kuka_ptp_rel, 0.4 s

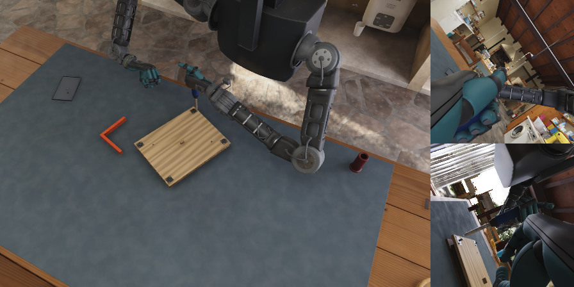R joints 50 103 -97 111 -6 71 12, 263 -343 115, 36 67 -65, -37 74 56, 1, tips 17 36 106, 19 59 108, 6 44 73, -10 40 66. L joints 42 25 -90 125 71 -3 61, 160 -205 254, -71 -70 6, -70 71 -6, 0, tips 55 -100 78, 22 -33 65, 5 -33 68, -11 -30 65. Torso joints 312. Base. Camera 895 432 1172, -44 -32 -84, -58 81 0

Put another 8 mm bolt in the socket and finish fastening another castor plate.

R: PTP_REL {A1 -0.73, A2 11.59, A3 -2.56, A4 1.76, A5 4.11, A6 -7.14, A7 14.52}
R: GRIP(2.3)
R: SET_thumb({thumb_x 0.0, thumb_y -1.5, thumb_z 0.0})
R: SET_index({index_x -0.9, index_y 0.8, index_z 0.0})
L: PTP_REL {A1 -0.61, A2 -0.02, A3 0.71, A4 0.13, A5 1.00, A6 -0.70, A7 -1.23}
SET_torso({t1 -1.8})
